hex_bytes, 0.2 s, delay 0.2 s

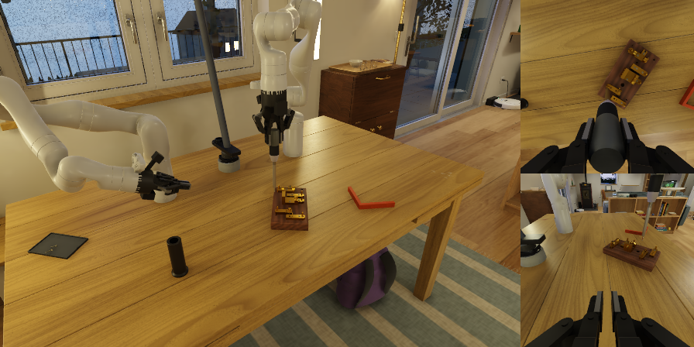R -267 522 898, 80 40 46, 50 0 -87, 10. L 31 377 931, 0 100 -2, 90 1 43, 31. Camera 687, -1 48 88, 100 3 0

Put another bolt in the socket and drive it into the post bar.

6977616597B966F849E1F7AB8428F5800800800FFF
